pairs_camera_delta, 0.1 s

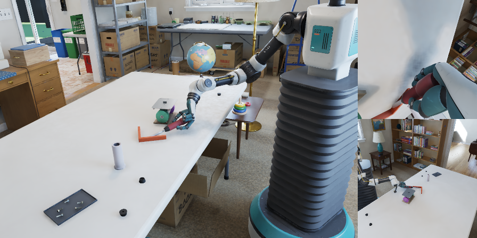R -12 22 1440, -84 50 -21, 54 78 -33, 23, tips 16 31 124, 24 68 125, 6 70 125, -10 43 56, -22 42 51. Base. Camera 682, -4 -90 -43

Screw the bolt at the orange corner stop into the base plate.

position x=-6 y=+1 z=-1 rotation rx=+0.0 ry=+0.0 rz=-0.1 grip=-14 thumb thumb_x=+0 thumb_y=+18 thumb_z=-6 index index_x=-2 index_y=-8 index_z=-2 middle middle_x=+0 middle_y=-11 middle_z=-4 ring ring_x=+0 ring_y=+0 ring_z=+0 little little_x=+0 little_y=+0 little_z=+0 | base forward=+0 left=+0 turn_left=+0.0
